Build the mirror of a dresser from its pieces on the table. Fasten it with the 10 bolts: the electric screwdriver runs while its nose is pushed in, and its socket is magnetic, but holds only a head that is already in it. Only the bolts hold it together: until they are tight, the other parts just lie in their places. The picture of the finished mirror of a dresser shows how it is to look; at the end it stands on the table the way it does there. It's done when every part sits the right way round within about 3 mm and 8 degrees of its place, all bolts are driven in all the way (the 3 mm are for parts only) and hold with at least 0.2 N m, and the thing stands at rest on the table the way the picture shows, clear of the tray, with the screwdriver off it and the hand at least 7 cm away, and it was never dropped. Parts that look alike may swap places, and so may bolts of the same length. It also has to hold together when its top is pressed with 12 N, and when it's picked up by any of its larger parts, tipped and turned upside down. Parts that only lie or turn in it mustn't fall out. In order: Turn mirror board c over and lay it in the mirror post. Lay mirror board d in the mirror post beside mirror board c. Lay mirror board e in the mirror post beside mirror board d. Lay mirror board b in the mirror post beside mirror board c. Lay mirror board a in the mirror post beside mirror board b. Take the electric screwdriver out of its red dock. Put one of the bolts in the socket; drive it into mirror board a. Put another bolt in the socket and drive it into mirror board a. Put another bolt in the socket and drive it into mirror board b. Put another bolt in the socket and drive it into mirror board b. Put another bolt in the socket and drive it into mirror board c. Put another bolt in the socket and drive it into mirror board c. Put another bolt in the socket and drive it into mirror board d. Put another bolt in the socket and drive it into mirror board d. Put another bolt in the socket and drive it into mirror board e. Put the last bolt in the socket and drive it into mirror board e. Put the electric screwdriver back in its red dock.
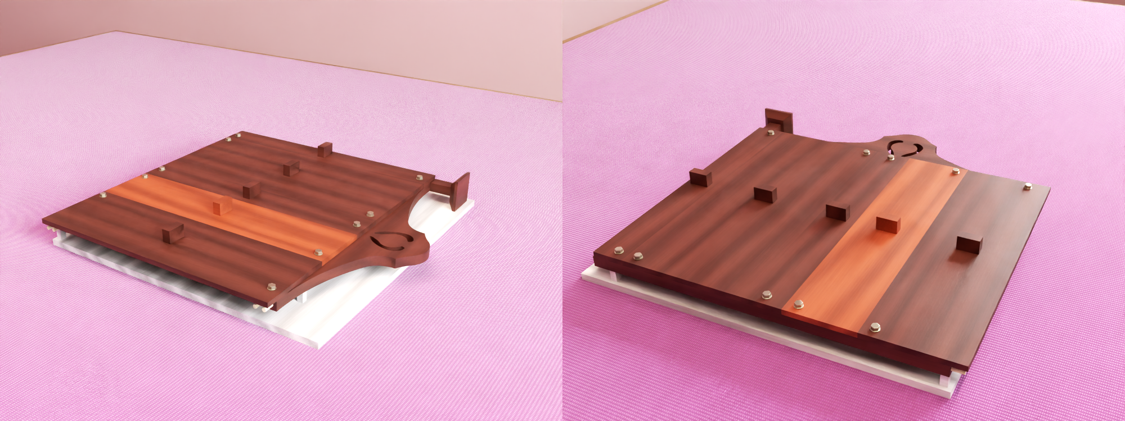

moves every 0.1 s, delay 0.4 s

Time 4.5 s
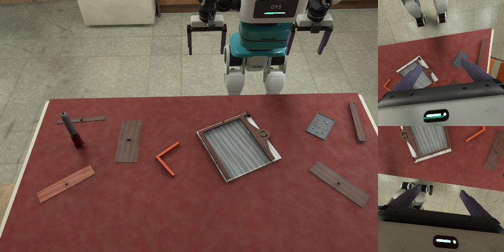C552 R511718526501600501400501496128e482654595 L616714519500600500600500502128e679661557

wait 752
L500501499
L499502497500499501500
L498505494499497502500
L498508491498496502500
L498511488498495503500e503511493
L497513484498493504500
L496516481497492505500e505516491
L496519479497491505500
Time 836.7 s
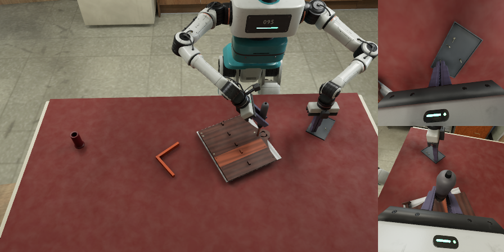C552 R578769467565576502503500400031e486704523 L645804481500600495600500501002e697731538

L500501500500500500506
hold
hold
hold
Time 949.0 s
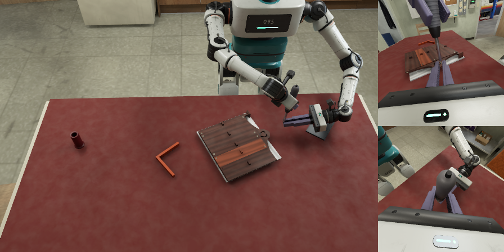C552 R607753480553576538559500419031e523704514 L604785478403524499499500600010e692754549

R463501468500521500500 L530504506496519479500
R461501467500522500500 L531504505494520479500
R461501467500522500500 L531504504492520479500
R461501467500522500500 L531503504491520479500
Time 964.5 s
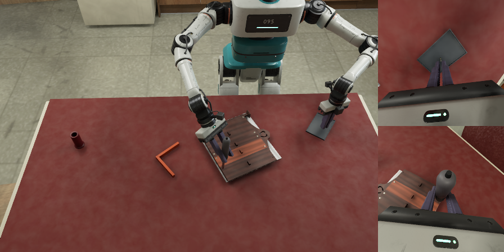C552 R533770421547576456432499426031e486707523 L657799483501600495593501536008e703727544

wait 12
R500503500
R500500500
R500501500500498500500
R500502501500496500500
R501502501500496500500
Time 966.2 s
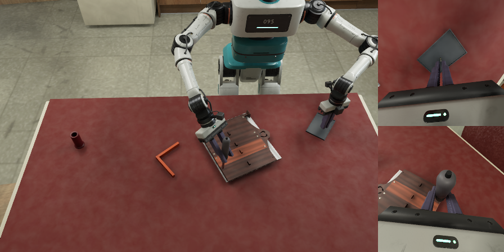C552 R532770421547576455432499427031e486707523 L657799483501600495593501536008e703727544

R501501501500497500500
R501499500500497500500
R500497500
R500493500
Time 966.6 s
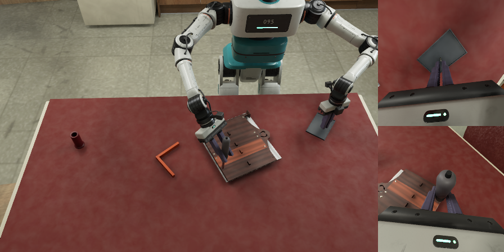C552 R533770421549576457435499424031e486708523 L657799483501600495593501536008e703727544

R500489500
R500484500
R500486500
R499491500
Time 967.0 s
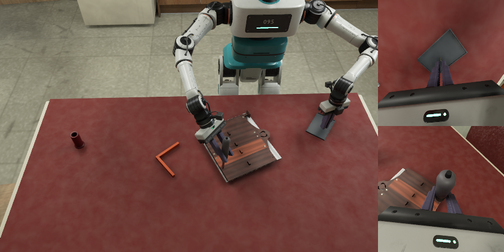C552 R533770421550576459437499422031e487709523 L657799483501600495593501536008e703727544

R499496500
hold
hold
hold
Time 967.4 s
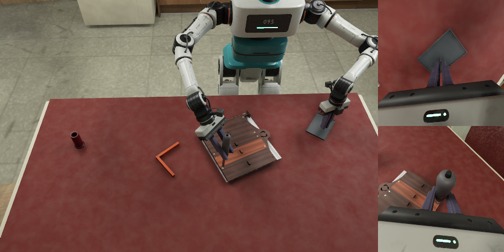C552 R533764421550576459437499422031e487706523 L657799483501600495593501536008e703727544

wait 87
L500504500
L501508500
L501510500
L500509500
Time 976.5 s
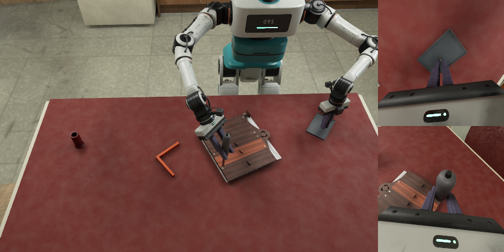C552 R533764421550576459437499422031e487706523 L657799483501600495593501536008e703727544

L500507501
L500505500
L500502500500499500500
hold
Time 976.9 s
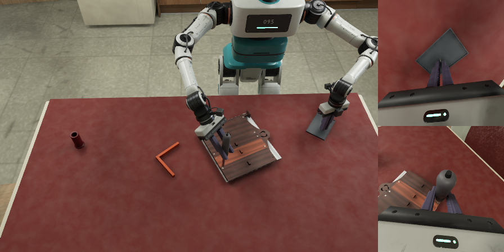C552 R533764421550576459437499422031e487706523 L657802483501600496593501536008e703728544

hold
L500501500499500500497
hold
hold
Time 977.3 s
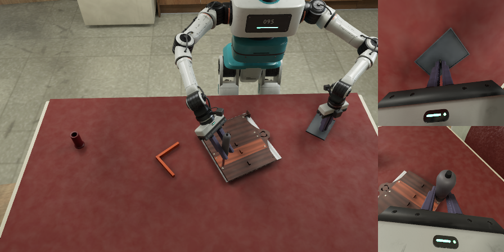C552 R533764421550576459437499422031e487706523 L657804483501600496593501537008e703729544

hold
hold
L499501500500500500497
hold
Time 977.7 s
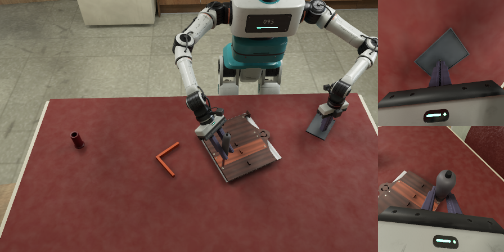C552 R533764421550576459437499422031e487706523 L658804483501600495593501537002e703729544

hold
L500501501500500500506
hold
hold
L501501500
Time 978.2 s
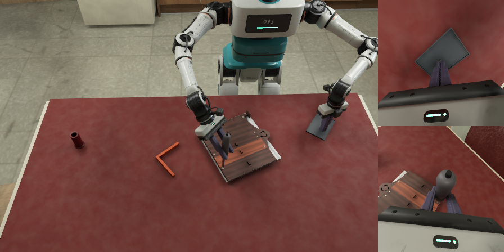C552 R533764421550576459437499422031e487706523 L657804483502600495593500537002e703729544

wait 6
L500500500
L501494500
L500486500
L499477500501500500500
L496473501504497501500
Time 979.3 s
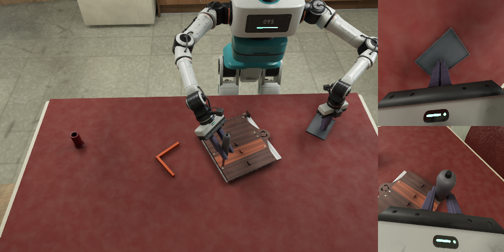C552 R533764421550576459437499422031e487706523 L657804483501600495593501537002e703729544

L487479502510491505500
L478488502515485508500
L472494502518482510500
L470496502518481512500
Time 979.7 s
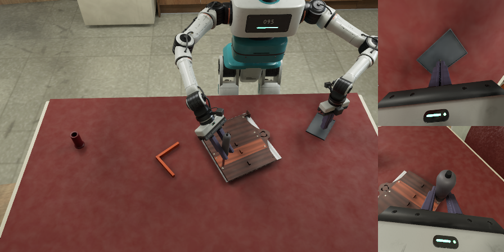C552 R533764421550576459437499422031e487706523 L657798483501600495593500537002e703727544

L470498502517481514500
L469498500516481515500
L468497500515481516500
L468497499513481517500
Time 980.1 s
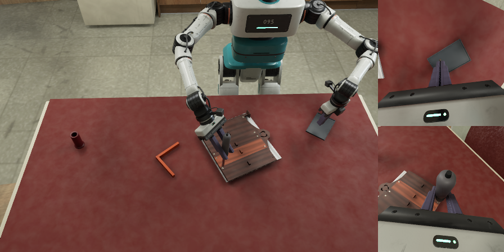C552 R533764421550576459437499422031e487706523 L649791484489598515583500555002e696726536

L469497498512480519500
L469495496511480520500
L469494495509481520500
L469494494508481520500
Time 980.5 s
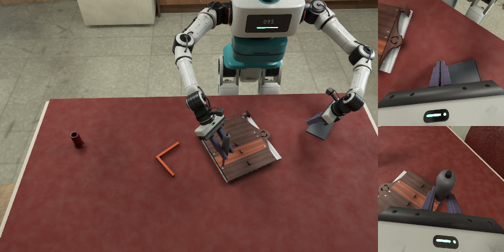C552 R533764421550576459437499422031e487706523 L635790484461586532564500577002e689731532

L469494494506480521500
L471494493505481522500
L475494493503483520500e507522521
L479494494502485517500
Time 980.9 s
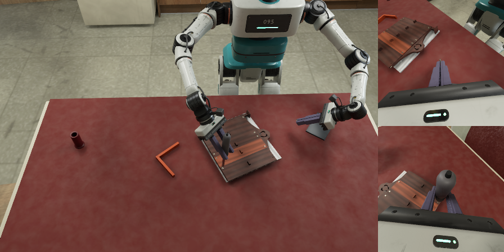C552 R533764421550576459437499422031e487706523 L621789483429565529538501593002e689739535

L485496496501489512500
L490497498500493508500
hold
L499500500
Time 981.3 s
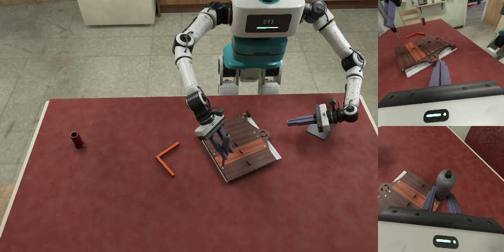C552 R533764421550576459437499422031e487706523 L608786480408537509510500599002e691750544

hold
hold
hold
hold
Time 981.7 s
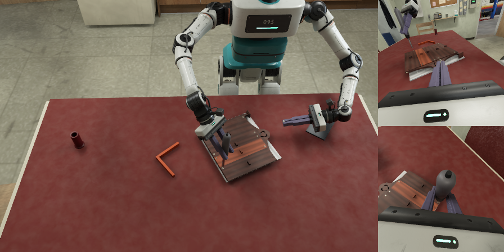C552 R533764421550576459437499422031e487706523 L603785478403524498498500600002e692755549

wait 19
R503495503
R508489506
R515482511
R523476517500499500500e493478507
R531478523500496500500
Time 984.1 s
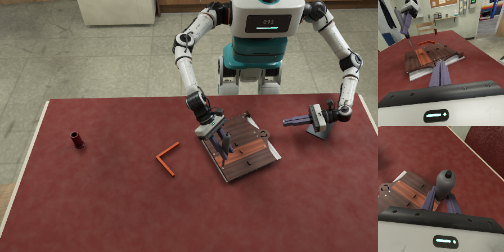C552 R533764421550576459437499422031e487706523 L603785478403525499499500600002e692754548

R537485527500494500500
R541492530501493500500
R543494531501492500500
R544494532500492500500
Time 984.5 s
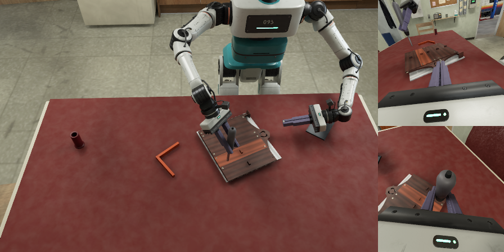C552 R539757426550576459437499422031e484700525 L603785478403525499499500600002e692755548

R544495531500492499500
R542496532500492500500
R542495531500492500500
R543495531501492500500
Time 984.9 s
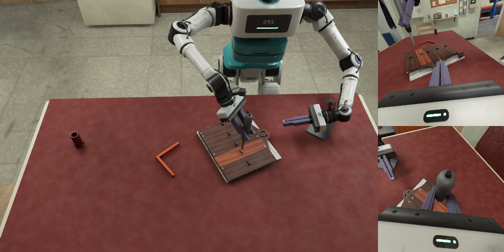C552 R557753438553577464445499416031e483693527 L603785478403525499499500600002e692755548

R542495531501492500500
R542495531500492499500
R542495531500492499500
R538496529500493500500
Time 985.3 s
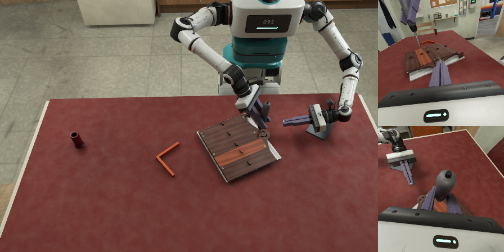C552 R576752452557577471456499410031e487689527 L603785478403525499499500600002e692755548

R534498526500494500500
R526499520
R518500513
R509500506
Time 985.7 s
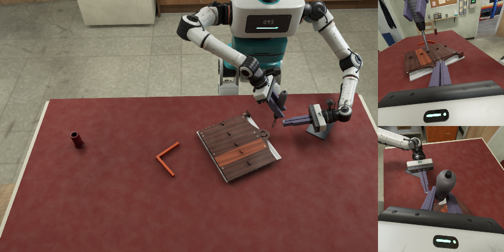C552 R592750464560577477465499406031e494685524 L603785478403525499499500600002e692755548

hold
hold
hold
hold
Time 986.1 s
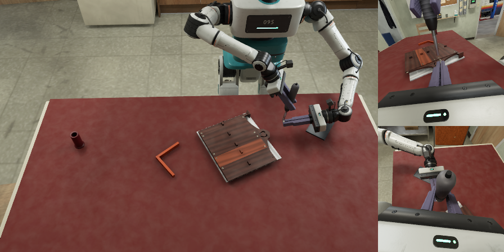C552 R606750475561577481472499404031e501681523 L603785478403525499499500600002e692755548

hold
R500499501
hold
hold
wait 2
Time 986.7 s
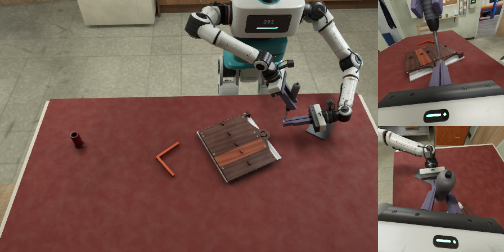C552 R607750476561577481472500404031e502681523 L603785478403525499499500600002e692755548

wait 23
R500500500
R500501500
R500502500
R500502500
R500503500
R500503500
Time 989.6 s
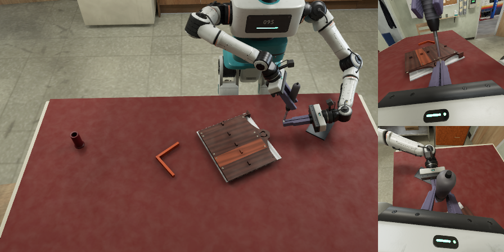C552 R607750476561577481472500404031e502681523 L603785478403525499499500600002e692755548

R500503500
R500502501
hold
R500500500
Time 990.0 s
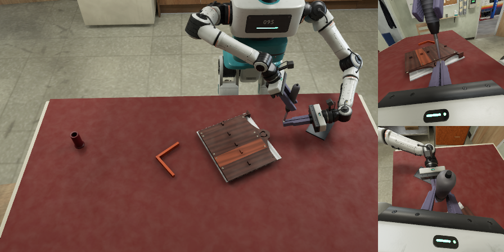C552 R607751476562577481472500404031e502682522 L603785478403525499499500600002e692755548

hold
R499500500
R499500500
R500501500
R500501500
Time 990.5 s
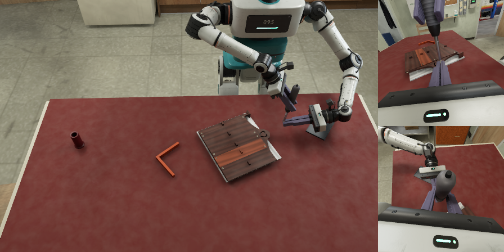C552 R607753476561577481472500404031e502682522 L603785478403525499499500600002e692755548

hold
hold
hold
hold
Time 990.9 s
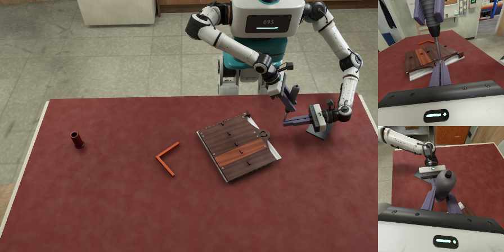C552 R607753476562577482472500404031e502683522 L603785478403525499499500600002e692755548

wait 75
L500500500500500501515
L500500500500500501507
L500500501500500500500
hold
hold
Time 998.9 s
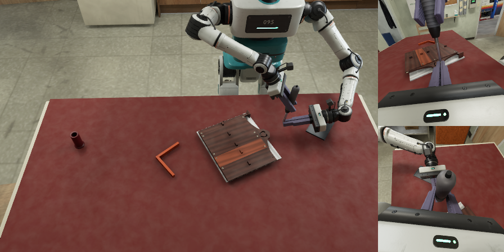C552 R607754476562577482472500404031e502683522 L603785478403524499499500600002e692755548

L500500500500500500496
R499499500 L501500500
R493498500 L507498500500500499500
R487498498 L515496500500499497506
